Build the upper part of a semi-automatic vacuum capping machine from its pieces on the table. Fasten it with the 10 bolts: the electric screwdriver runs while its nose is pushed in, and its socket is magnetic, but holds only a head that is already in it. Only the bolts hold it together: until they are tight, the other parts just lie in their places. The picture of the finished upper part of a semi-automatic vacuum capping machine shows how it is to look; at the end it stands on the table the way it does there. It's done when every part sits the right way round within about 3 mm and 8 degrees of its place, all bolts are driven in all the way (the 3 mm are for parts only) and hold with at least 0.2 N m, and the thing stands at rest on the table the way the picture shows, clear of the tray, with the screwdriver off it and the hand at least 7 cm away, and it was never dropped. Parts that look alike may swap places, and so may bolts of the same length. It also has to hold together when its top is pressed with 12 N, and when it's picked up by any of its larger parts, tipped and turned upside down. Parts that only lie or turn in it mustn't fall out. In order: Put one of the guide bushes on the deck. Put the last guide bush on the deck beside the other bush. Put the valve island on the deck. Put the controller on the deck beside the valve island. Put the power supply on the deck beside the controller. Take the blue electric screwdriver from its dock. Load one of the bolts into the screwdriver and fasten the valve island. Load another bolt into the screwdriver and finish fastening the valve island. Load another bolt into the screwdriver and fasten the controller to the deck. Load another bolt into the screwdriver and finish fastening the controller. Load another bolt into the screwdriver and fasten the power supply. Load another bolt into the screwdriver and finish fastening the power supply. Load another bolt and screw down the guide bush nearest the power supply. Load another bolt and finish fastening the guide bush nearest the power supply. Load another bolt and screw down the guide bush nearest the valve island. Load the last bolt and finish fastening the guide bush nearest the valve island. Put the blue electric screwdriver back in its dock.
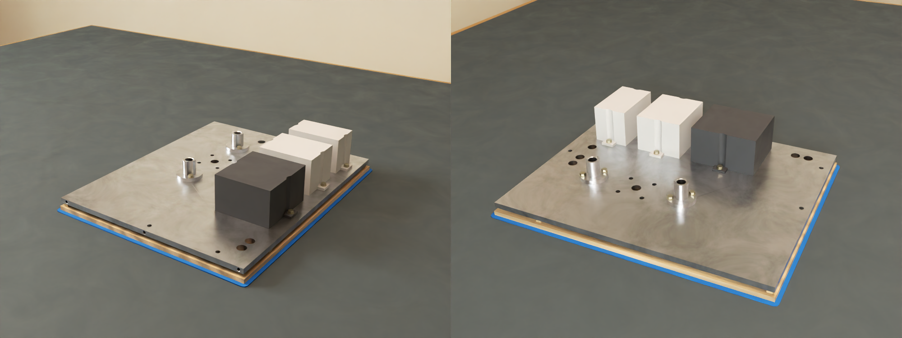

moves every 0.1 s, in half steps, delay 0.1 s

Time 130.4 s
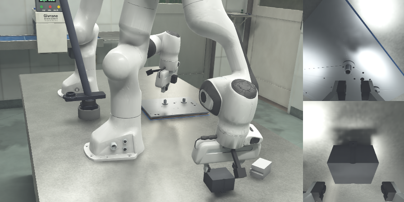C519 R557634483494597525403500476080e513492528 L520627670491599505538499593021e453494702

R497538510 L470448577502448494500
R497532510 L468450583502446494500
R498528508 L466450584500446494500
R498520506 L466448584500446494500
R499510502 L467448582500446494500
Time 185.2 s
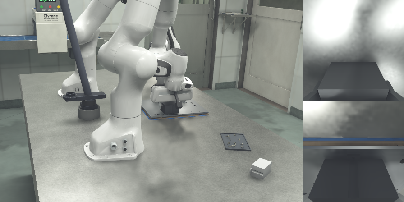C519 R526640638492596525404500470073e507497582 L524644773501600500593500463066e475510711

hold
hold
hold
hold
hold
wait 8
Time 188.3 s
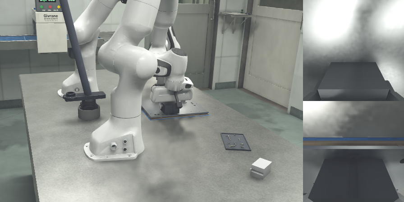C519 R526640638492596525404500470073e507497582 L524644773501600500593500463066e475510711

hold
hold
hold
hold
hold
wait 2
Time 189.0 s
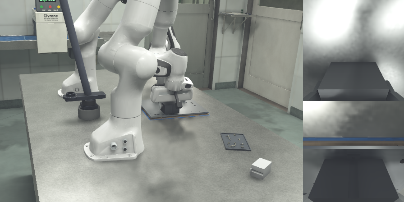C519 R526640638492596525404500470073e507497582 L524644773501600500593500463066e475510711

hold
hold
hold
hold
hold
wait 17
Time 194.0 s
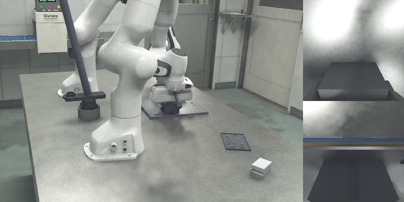C519 R526640638492597525404500470080e507497583 L524644773501600500593500463066e475510711

R500498500 L500498500
R501494498 L500494500
R502484494 L501482498
R502470492 L502470494e483484487
R505452491 L508460477496506499500
R507440490502500501500 L514456458490514497500
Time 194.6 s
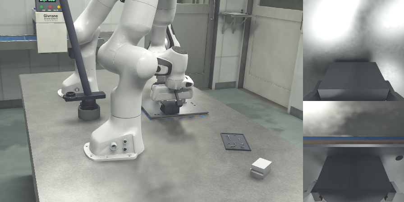C519 R526637637492596525404500470080e503494580 L524641773501600500593499463066e473508710

R515436498510500503500 L522458436483520493500
R524440509517498507500 L525462418480526490500
R539448525528498512500 L530464407479528488500
R549456541537496515500 L533466403479528486500
R557462549543496516500 L531468405479528486500
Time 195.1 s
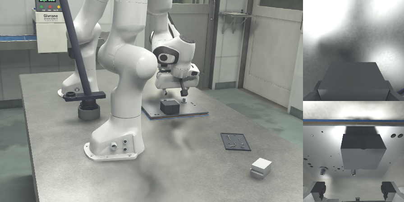C519 R532621639488592537405499470080e494487568 L530630755506599485583487446066e462499710

R560464552545496517500 L531466405478528483500
R561464550547498517500 L533466405478528483500e479486494
R559464550547498517500 L533468403480528482500
R559464548547498517500 L532468403481528480500
R559464548548498515500 L529466404481526480500
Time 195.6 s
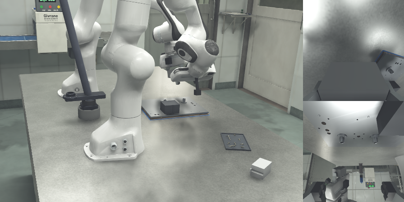C519 R547611652474568569406498466080e503490567 L539622728514592464562464431066e455494710

R556468543544498514500 L529464406481526478500
R548472536538498513500e546526513 L529466404482526476500
R533482524527500508500 L531466405482524476500
R515492515513502504500 L530468402482522474500
R507498506505502504500 L529466404483522472500
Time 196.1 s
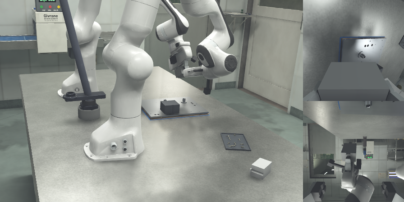C519 R559603662466537586407500463080e515495570 L547613702522581445534441427066e452493708

L528466408483522472500
L527468418486518475500
L522476429487514480500
L515482452492510485500
L508490477496504493500
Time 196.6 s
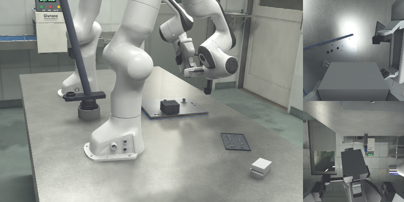C519 R560603663466535587407500464080e516496570 L554604679527567431505427432066e453493705

L504494493
L500498500498500499500
L499500502
hold
hold
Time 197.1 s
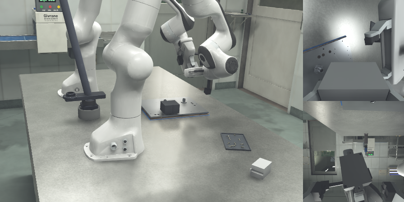C519 R560603663466535587407500464080e516496570 L555603676528564428501425434066e453493705

hold
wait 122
R502498494
R505496481498502501500
R510494463492504506500
R512500441484508514500
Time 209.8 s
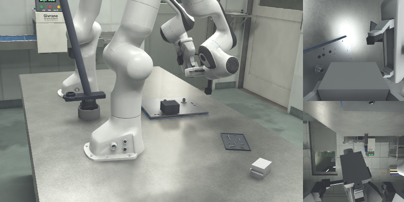C519 R561603660466536587406498465080e516495569 L555603676528564428501425434066e453493705

R513506423473514522500
R515512409466520526500
R514514404461526528500 L500500500
R516516400458528530500 L499500498502500501500
R516516400458530530500 L498506493506500502500
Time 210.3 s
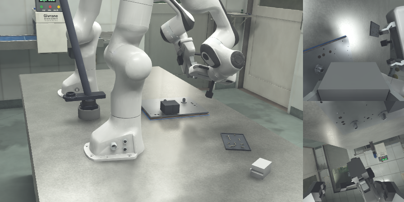C519 R565605638472552580406469487080e509490562 L555603676528564428501425434066e453493705

R516518400459534528500 L495516480513498506500
R513518402459536526500 L489530466521496512500
R514516398460536524500 L485544450532496517500
R514518398462538523500 L481554443538494519500e511518445
R516518399463542521500 L480558438542494520500
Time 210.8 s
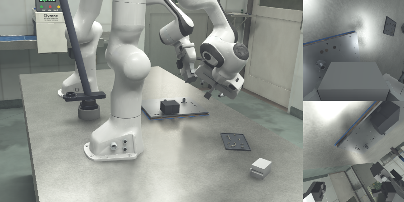C519 R569609611480573565420450532080e501486555 L553611668522579443511440421066e454495700

R518518399463542521500 L482556439542492520500
R516518399464544517500 L482556437543492518500
R514520398465546515500 L480556438543494516500
R514518398467548514500 L480556438541494516500
R514516398468548510500 L484552446537494515500
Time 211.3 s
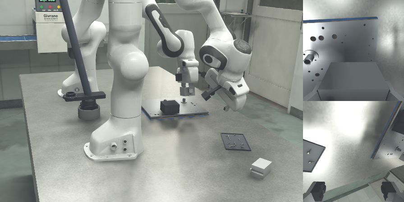C519 R573614583489588546451455575080e497485550 L548626652508598480525478406066e457502682

R514516398469550508500 L487546459530494511500
R516516399469550506500 L491538474519496505500
R516516399472552504500 L496532486510498503500
R516518399473552501500 L499524496
R515518396473554499500 L499514498
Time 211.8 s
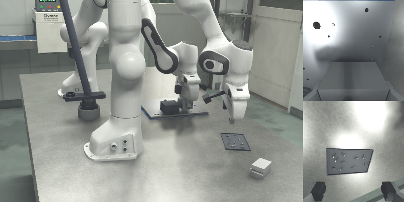C519 R577618556500597523497477597080e497485547 L545637644500600500530500405066e457512667

R515518396474554497500
R517516397477554493500 L500502500
R516518399478554490500
R516520400479552488500
R513522410480546488500
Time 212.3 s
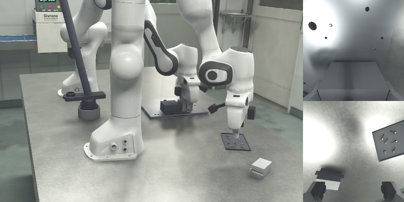C519 R581622529510599499545497589080e502486543 L545639644501600500530500405066e458513667

R512524429487534488500
R509524453492522492500
R507518475495512495500
R505510491
hold
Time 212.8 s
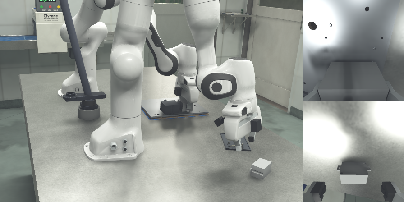C519 R583628515516598486565500576080e512490541 L545639644501600500530500405066e458513667

R500502500
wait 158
R500500500500500500476
R500502500500502500500
R501502498502508501500 L498502499
R506504493506524500500 Le498504493
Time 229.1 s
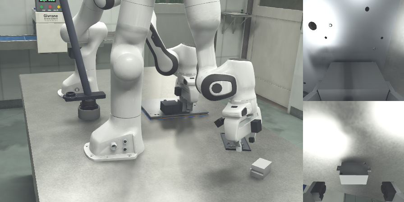C519 R584628515516598486565500576080e514490541 L545639644501600500530500405066e458513667

R513506491511544499500 L498502499
R518510488515562500500 L500502500500502500500
R519512485515572500500
R519514483515576500500 L500502500
R521514483514578502500
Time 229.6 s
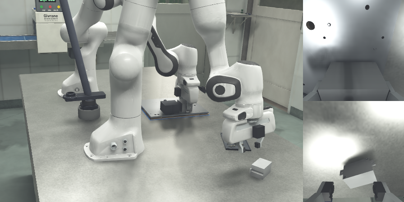C519 R587631512511599490592494539056e518492541 L545640644501600500529500404066e458514666

R521514483513578504500
R521514483512578503500 L500500500
R521514483510578503500
R521514485509574505500 L500502500
R516518486507560506500
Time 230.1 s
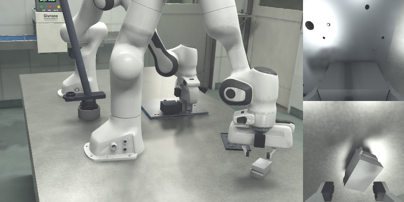C519 R593635507503600497594496465056e525497542 L545640643501600500529500404066e458514666

R511526489503542503500
R506528493502522501500e523520492 L500502500
R502526499
R501518498500500500500
R499512502500498500460 L498502499
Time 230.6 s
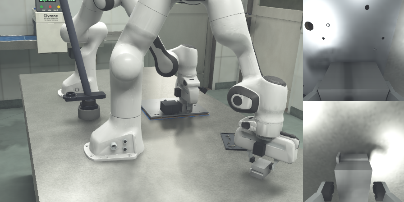C519 R595641505500600501576500435056e533503541 L545640643501600500529500404066e458514666

R500504500500500500460
R500500500500500500460
hold
R500500500500500500460
R500500500500500500490
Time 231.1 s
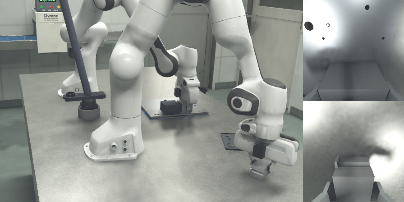C519 R595642505500600500576500435042e533503541 L545640643501600500529500404066e458514666

R500500500500500500490
R500500500500500500490
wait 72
L500502500500500500514
L500502500500500500509
hold
hold
L500500500
R500498500 L500498500
R500496500 L500496500
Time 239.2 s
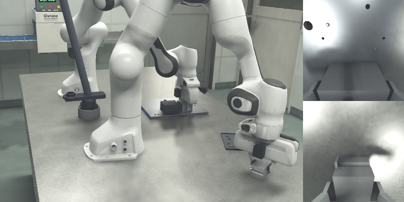C519 R595642505500600500576500435042e533503541 L545641643501600500529500404075e458515666

R499486502 L500486500
R499476504500498500500 L500476500
R500466516502492501500 L500456500
R497462532506484502500 L501440504500504500505
R496464557512474503500 L499424510494512498500
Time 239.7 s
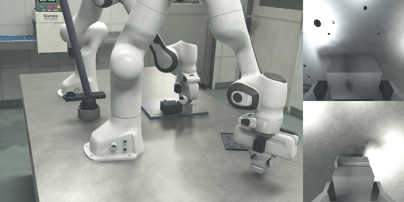C519 R595637508500600502579501438042e530500542 L545634644501600500529499404075e456511667

R494474579515464504500 L495416517490524497500
R496480595518458503500 L495410526488536492500
R497480599520458502500 L493410533484546489500
R497480601522456502500 L492412542483552487500
R495480600523456500500 L492414543482554484500
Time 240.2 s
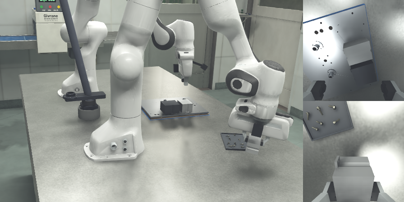C519 R594630530494599516595510471042e522495544 L543611650506599488497488401080e448497683

R495480600523456498500 L491414541482554482500
R493480600524458496500 L491412541485552481500
R494482602524458494500 L491412541486552477500
R494482602525458492500 L490412543486552475500
R494482602527458491500 L490412543487550473500
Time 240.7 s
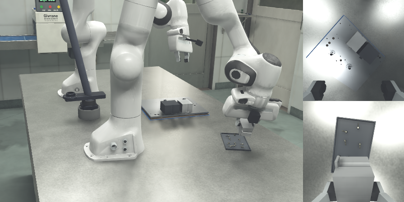C519 R592626558487594532599509514042e518492547 L540587661514594468446480418080e435486704

R497480601527460491500 L491412541487548473500e446490574
R497480601526462489500 L491414541487548471500
R492480602527462487500 L489420540490546470500
R483480597529462487500 L491446531491538473500
R474480592529462485500 L494480521494528477500
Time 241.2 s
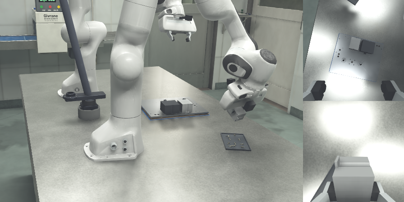C519 R590620585481586547586491550042e517492551 L537564672520584450412493453080e420484724

R463480587530464483500 L498528508496516486500
R451480584530464483500 L502564499498506493500
R446480582530466481500 L503590490500502500500
R443480584531466480500 L503596488
R443478584529468479500 L504588487
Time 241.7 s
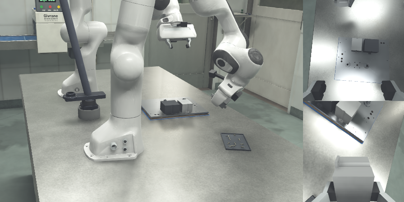C519 R578615608476575562562462569042e513491554 L537577673521581445407500464080e423484724

R444480582529468479500 L504578485
R446478582531470478500 L507560483
R444480582531470478500 L507542483
R442480581530472475500 L506522487
R442480579530474473500 L502512492
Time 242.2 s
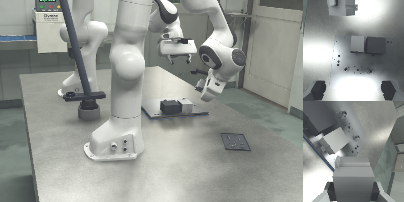C519 R561609633470560574525430567042e508489559 L539594668521581445407500464080e435486706

R444480580532476474500
R446480580532478474500
R446478580530480473500
R447478577530482475500
R458478561522486479500
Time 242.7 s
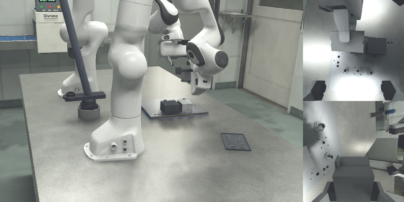C519 R547604652468546582495412548042e506489562 L539595668521581445407500464080e435486706

R470478546514492487500
R486482527508496494500
R495490511
R499496502
hold
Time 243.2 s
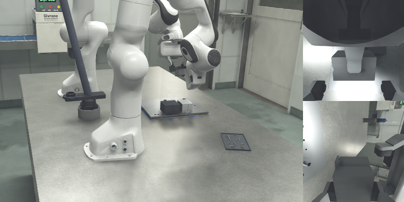C519 R542600661466541585485409538042e505489564 L539595668521581445407500464080e435486706

hold
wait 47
L501502498
hold
L502508494
L503516488
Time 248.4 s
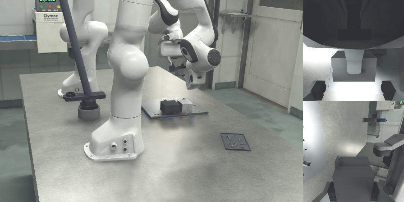C519 R542600661466541585485409538042e505489564 L539595668521581445407500464080e435486705

L504522485
L504522485
L503516490
L502508494
L502502499
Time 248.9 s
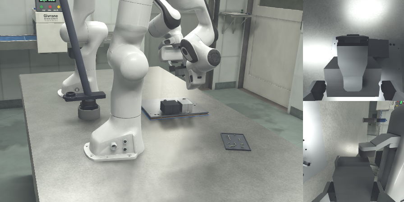C519 R542600661466541585485409538042e505489564 L540600664521581445407500464080e438488699

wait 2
L500500500500500500460
L500500500500500500460
L500500500500500500460
hold
L500500500500500500460
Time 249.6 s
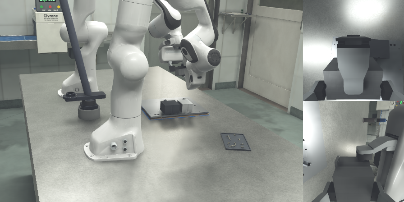C519 R542600661466541585485409538042e505489564 L540600664521581445407500464066e439488699

L500500500500500500490
L500500500500500500490
L500500500500500500490
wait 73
R502500501500500500514
R502500501500500500509
hold
R500500500
hold
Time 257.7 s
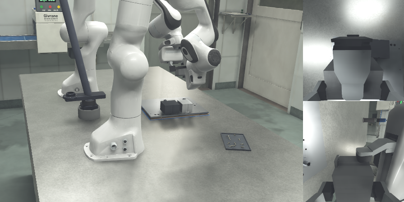C519 R542600661466541585485409538051e505489564 L540601664521581445407500464066e439488699

hold
R501500498
R502496492
R507492483
R511488476501498498500
R515488469503496497529
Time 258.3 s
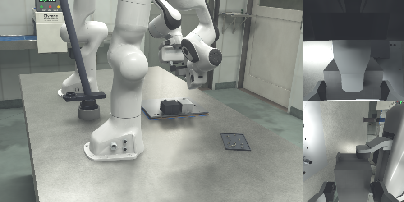C519 R543599659466541585485409538051e504489564 L540600664521581445407500464066e439488699

R522490475508488488500
R528498489515478477500 L501500502498498499500
R532504505522470467500 L506502508494492500500
R533512516528462460500 L511502513487486503500
R536514520533460457500e576534505 L519504522476480504500
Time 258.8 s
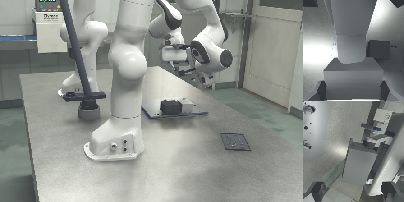C519 R550598656459537583460411521080e508490562 L541601665523579444408498460066e439488699

R535516524535460456500 L528506533467472507500
R535516524539462457500 L533508538460466509500
R534516526541462458500 L535506539456466508500e533516486
R533516522538466463500 L531506536459472507500
R526510518533472470500 L528506533464476509500
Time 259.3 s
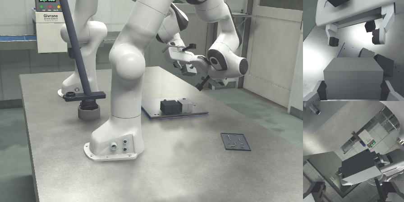C519 R559602662442529576429437470080e527501564 L549603674536560429423475441066e445491696

R518508511524482480500 L520504524473484507500
R512506508514492487500 L511502513485492502500
R505502504505498495500 L505500505494496500500
hold
R500500500
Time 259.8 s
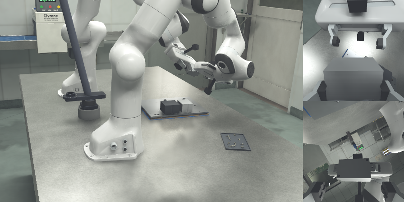C519 R563604665437526573426453452080e534507566 L553603678541549423431462438066e451494695

R500500500500500500500
hold
R500500500
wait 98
R501500498
R504498493
R510496486498500499460
R516498471491502502460
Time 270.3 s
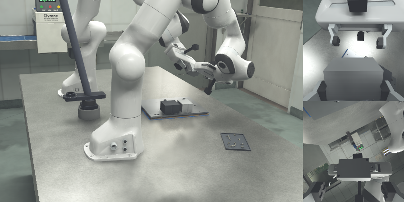C519 R563604664437526573426453452080e534507565 L553603678541549423431462438066e451494695

R519502454483504501460
R522508436470508502500
R520512422458512503460
R519516410451514503460
R518518405449516502473 L499498498502502499500
